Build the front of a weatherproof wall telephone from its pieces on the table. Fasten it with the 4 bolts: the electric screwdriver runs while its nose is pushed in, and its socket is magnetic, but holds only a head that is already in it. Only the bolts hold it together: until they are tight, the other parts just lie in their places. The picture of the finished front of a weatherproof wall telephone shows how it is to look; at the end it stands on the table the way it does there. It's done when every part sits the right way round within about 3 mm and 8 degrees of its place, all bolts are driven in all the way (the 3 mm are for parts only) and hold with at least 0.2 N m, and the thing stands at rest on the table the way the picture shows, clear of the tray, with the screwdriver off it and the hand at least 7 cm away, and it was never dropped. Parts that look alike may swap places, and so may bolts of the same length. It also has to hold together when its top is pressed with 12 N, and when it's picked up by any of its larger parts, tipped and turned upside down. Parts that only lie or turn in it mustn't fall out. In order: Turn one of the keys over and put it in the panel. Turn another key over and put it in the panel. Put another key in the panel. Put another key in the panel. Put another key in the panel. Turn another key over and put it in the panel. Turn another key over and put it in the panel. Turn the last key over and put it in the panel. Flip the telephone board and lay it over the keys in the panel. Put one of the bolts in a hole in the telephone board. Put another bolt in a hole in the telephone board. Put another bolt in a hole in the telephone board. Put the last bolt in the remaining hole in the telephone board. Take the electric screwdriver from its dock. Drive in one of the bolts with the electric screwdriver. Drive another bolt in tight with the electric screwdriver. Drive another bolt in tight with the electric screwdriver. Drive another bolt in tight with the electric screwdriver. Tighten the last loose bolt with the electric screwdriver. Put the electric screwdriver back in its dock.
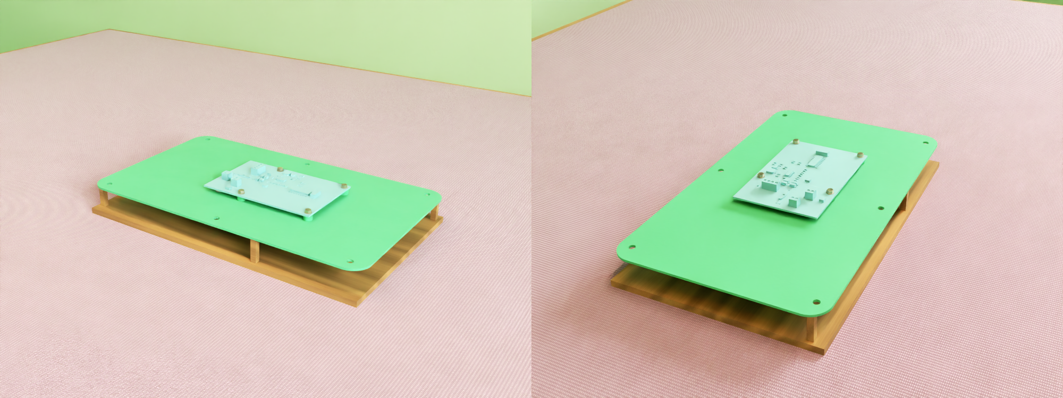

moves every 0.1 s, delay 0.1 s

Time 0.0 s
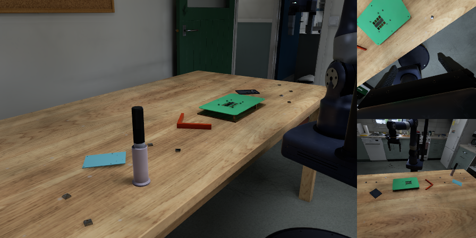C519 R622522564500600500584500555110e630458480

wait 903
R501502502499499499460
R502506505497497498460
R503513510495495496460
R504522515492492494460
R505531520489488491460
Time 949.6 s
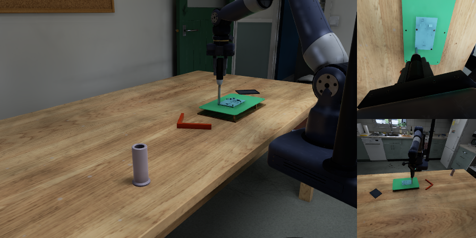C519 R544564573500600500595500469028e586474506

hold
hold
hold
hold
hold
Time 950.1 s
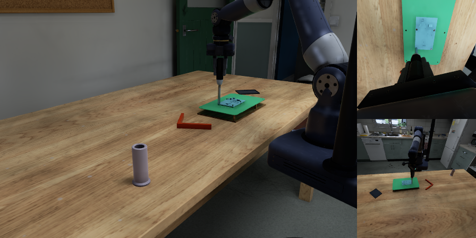C519 R544564573500600500595500469028e586474506

hold
hold
hold
hold
hold
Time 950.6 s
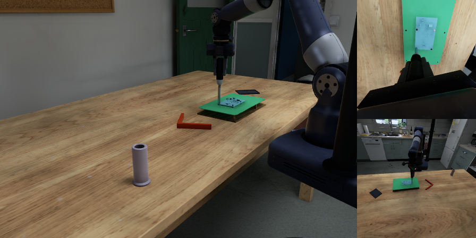C519 R544564573500600500595500469028e586474506

hold
hold
hold
hold
hold
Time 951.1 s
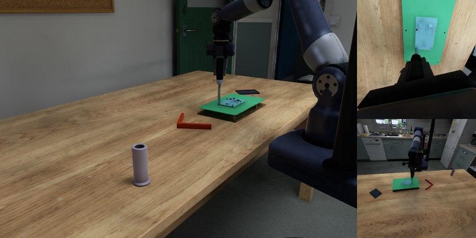C519 R544564573500600500595500469028e586474506

hold
hold
hold
hold
hold
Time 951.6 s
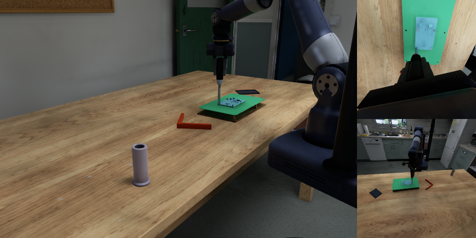C519 R544564573500600500595500469028e586474506

hold
hold
hold
hold
hold
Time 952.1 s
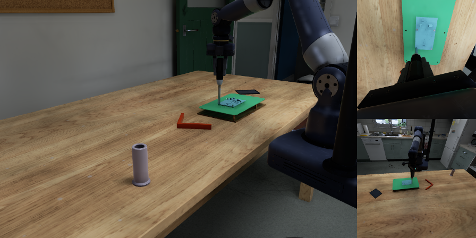C519 R544564573500600500595500469028e586474506

hold
hold
hold
hold
hold
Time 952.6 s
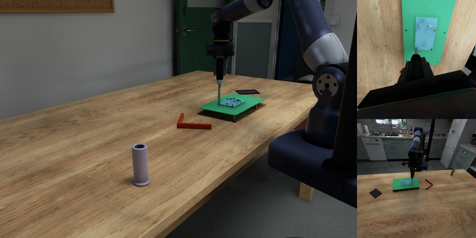C519 R544564573500600500595500469028e586474506

hold
hold
hold
hold
hold
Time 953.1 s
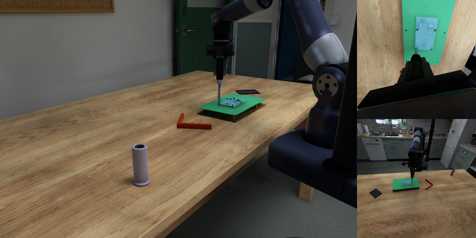C519 R544564573500600500595500469028e586474506

hold
hold
hold
hold
hold
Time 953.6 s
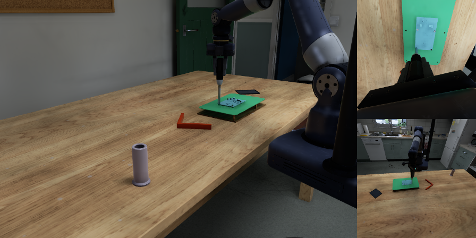C519 R544564573500600500595500469028e586474506

hold
hold
hold
hold
hold
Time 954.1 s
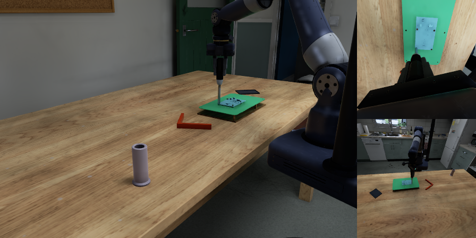C519 R544564573500600500595500469028e586474506

hold
hold
hold
hold
hold
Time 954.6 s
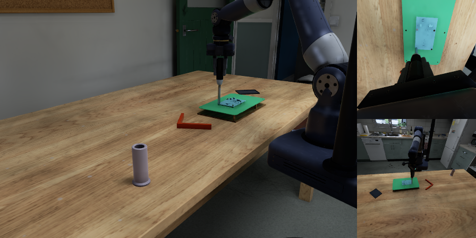C519 R544564573500600500595500469028e586474506

hold
hold
hold
hold
hold
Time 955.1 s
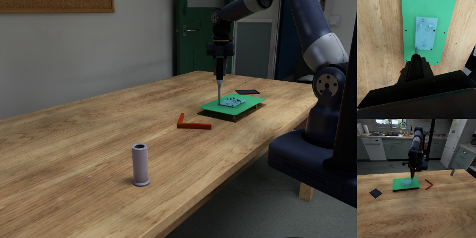C519 R544564573500600500595500469028e586474506

hold
hold
hold
hold
hold
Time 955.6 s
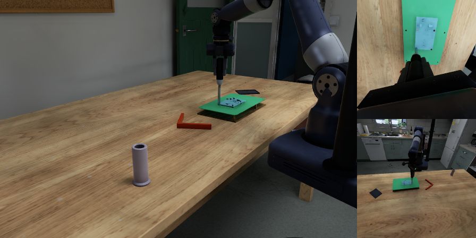C519 R544564573500600500595500469028e586474506

hold
hold
hold
hold
hold
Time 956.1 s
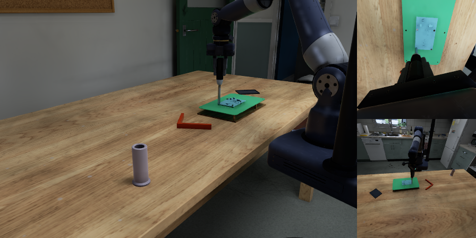C519 R544564573500600500595500469028e586474506

hold
hold
hold
hold
hold
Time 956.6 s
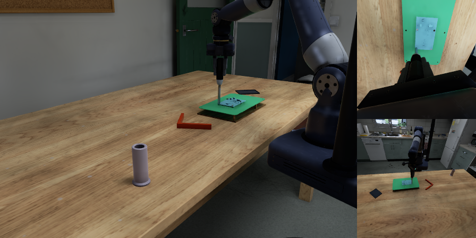C519 R544564573500600500595500469028e586474506

hold
hold
hold
hold
hold
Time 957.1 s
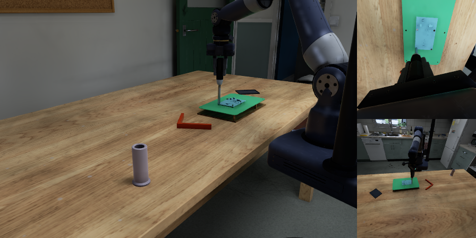C519 R544564573500600500595500469028e586474506

hold
hold
hold
hold
hold
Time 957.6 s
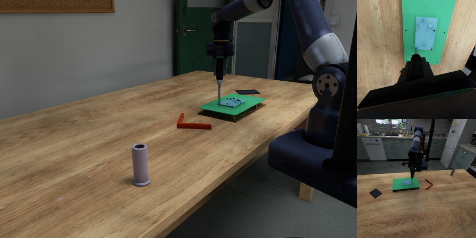C519 R544564573500600500595500469028e586474506

R501501499
R501498499
R501496499
R501495499
R501493499
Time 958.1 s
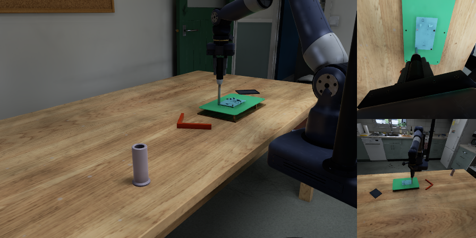C519 R544563573500600500595500469028e586474506

R501491499
R501491500
R502491500501500500500
R507491501
R514491502
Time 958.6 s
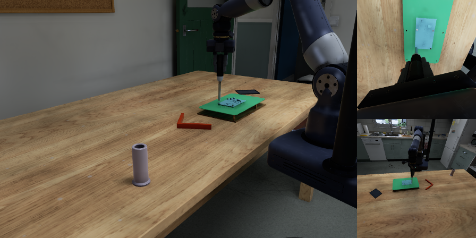C519 R545559573500600500595500469028e588473505

R521492504
R526494505
R529497506
R531499508
R531499508
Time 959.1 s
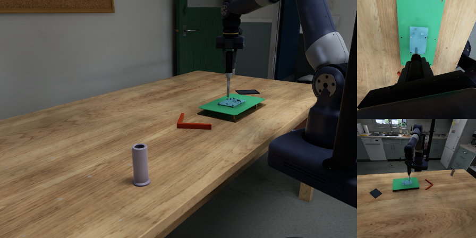C519 R558557576500600500595500469028e594470504

R529499507
R524499506
R516499504
R508499501
hold
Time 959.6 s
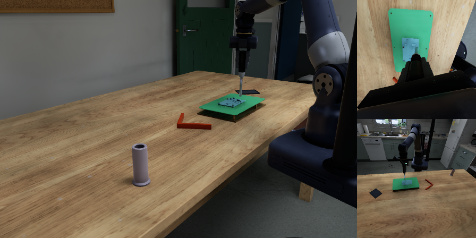C519 R570557579500600500595500469028e598470504

R501498499
R501498500
hold
hold
hold
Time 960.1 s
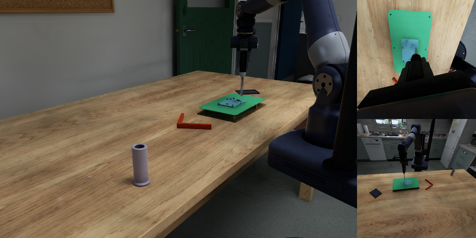C519 R570557579500600500595500469028e598470504

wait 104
R500499500499500499500
R498500502497501498500
R497501504496501497500
R496502505495500497500
R495502505495499497500
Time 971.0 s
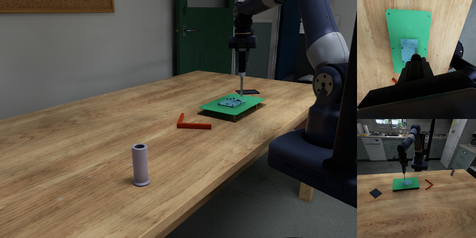C519 R569558581504600494595494468028e596473509

R494502505495500497500
R495503505494500496500
R496504505494500496500
R496504505495500497500
R496502505496500497500
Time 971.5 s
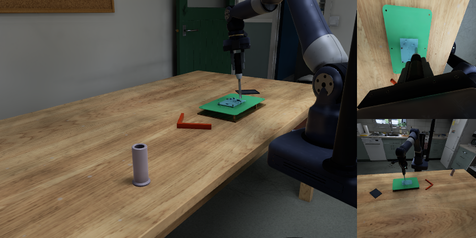C519 R566560584510598484594485469028e592479516

R497502504496500497500
R498501503497500498500
R499500501498500499500
R500500500498500499500
R500501500
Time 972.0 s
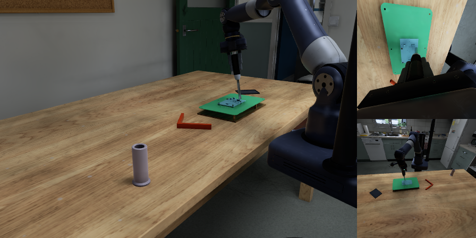C519 R565561586514596478593479470028e588485522

R500501499
hold
hold
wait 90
R501499499
R502500498
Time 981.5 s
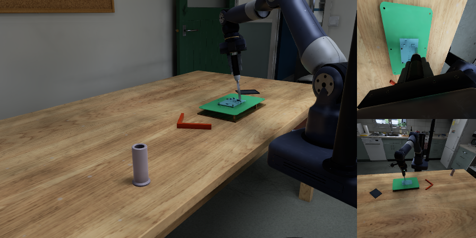C519 R564562586514596478593479470028e588486522

R502501498
R501501499
R500501499
hold
R501500498
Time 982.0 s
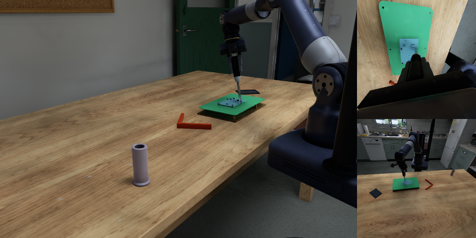C519 R565563585514596478593479470028e588485522

R501498499
hold
hold
hold
hold
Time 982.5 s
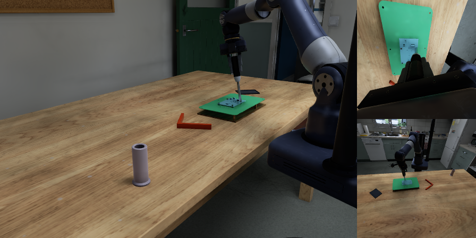C519 R565563585514596478593479470028e588485522

hold
hold
hold
hold
hold
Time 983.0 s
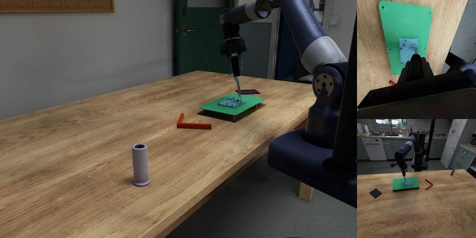C519 R565563585514596478593479470028e588485522

R500500499
R500500500
R501500500
hold
R502500500
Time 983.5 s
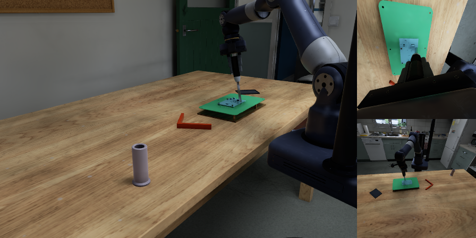C519 R565563585514596477593479470028e588486523

R502499499
R502499498
R501499498
R500499498
R499499499
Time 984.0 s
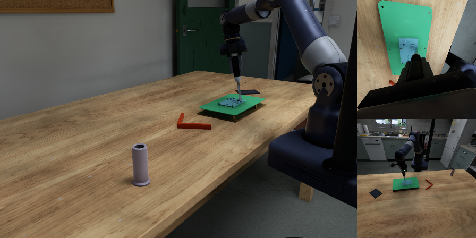C519 R565563585514596478593479470028e588485522

R499499500
R500499501
R501499501
R502499500
R502499500
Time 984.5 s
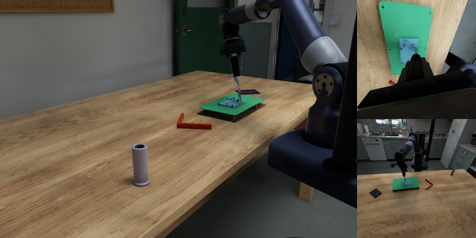C519 R565563585515596477593479470028e588486523

R502499499
R501499499
hold
hold
hold
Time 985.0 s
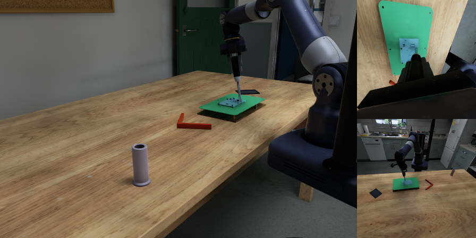C519 R565563585514596477593479470028e588485522

hold
hold
hold
hold
R501499498501500500500
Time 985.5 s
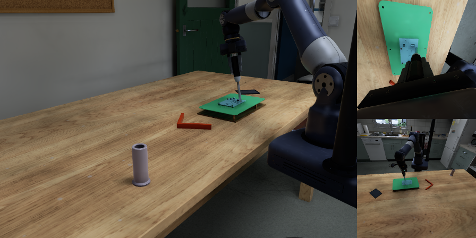C519 R565563585514596477593479470028e588485522

R504498494505499502500
R507497490508499505500
R508497489509500506500
R507498490508500505500
R507499491508500504500
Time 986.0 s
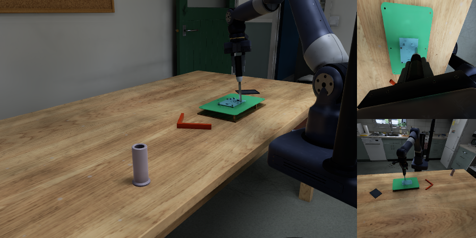C519 R567562581507599490595491469028e593476512

R506499493507500504500
R505499494505500503500
R504500495504500502500
R503500496503500501500
R503499498502500501500
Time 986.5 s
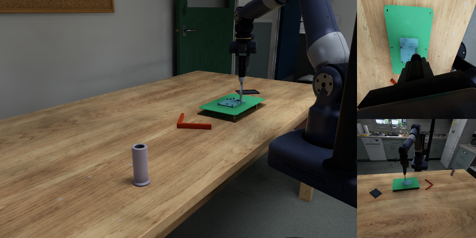C519 R569562577501600500595499469028e597470505

hold
hold
hold
R500500499
hold
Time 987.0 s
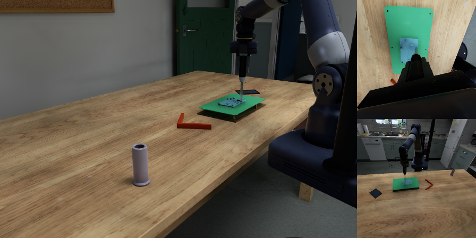C519 R570562577500600500595500469028e597470504

hold
hold
R501500500
R501501500
R501502500
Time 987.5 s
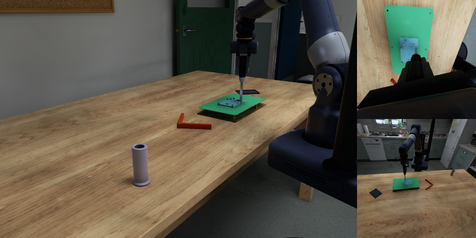C519 R569562577500600500595500469028e597470505

R501503500
hold
R501503500
hold
hold
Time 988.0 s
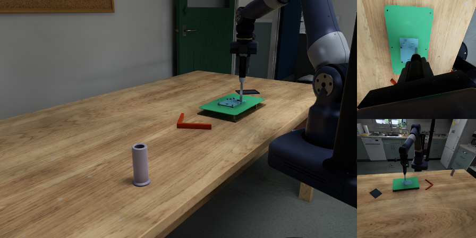C519 R569562577500600500595500469028e597470505

hold
R501503500
hold
hold
R501503500
hold
